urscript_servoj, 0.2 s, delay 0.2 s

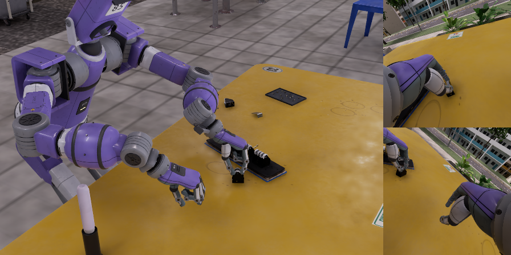R joints 120 53 -86 75 100 -47 -11, 668 -254 101, 6 13 -99, 87 49 11, 17, tips 15 24 125, 15 70 125, 6 43 74, -10 40 66. L joints 103 16 -74 83 25 -86 97, 668 13 45, 21 -18 -96, -86 -51 -9, 5, tips 15 -33 124, 16 -62 125, 7 -44 65, -10 -42 57. Torso joints 297. Base. Camera 1268 -1135 905, -49 73 -48, 84 54 -3
servoj([2.0916, 0.9286, -1.5082, 1.3168, 1.7403, -0.8177, -0.1905]) # right
rq_move(210) # right
set_thumb([0.015, 0.024, 0.125]) # right
set_index([0.015, 0.070, 0.125]) # right
set_middle([0.006, 0.043, 0.074]) # right
set_ring([-0.010, 0.040, 0.066]) # right
servoj([1.7953, 0.2764, -1.2883, 1.4515, 0.4339, -1.4973, 1.7001]) # left
rq_move(242) # left
set_thumb([0.015, -0.033, 0.124]) # left
set_index([0.016, -0.062, 0.125]) # left
set_middle([0.007, -0.044, 0.065]) # left
set_ring([-0.010, -0.042, 0.057]) # left
set_torso([0.297])
set_base([0.000, 0.000, 0.0000])

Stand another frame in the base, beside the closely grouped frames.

rq_move(211) # right
set_thumb([0.015, 0.025, 0.125]) # right
set_index([0.015, 0.069, 0.125]) # right
servoj([1.8032, 0.2768, -1.2816, 1.4574, 0.4406, -1.5083, 1.6945]) # left
rq_move(255) # left
set_thumb([0.016, -0.042, 0.121]) # left
set_index([0.017, -0.054, 0.123]) # left
set_middle([0.007, -0.045, 0.063]) # left
set_ring([-0.010, -0.043, 0.056]) # left
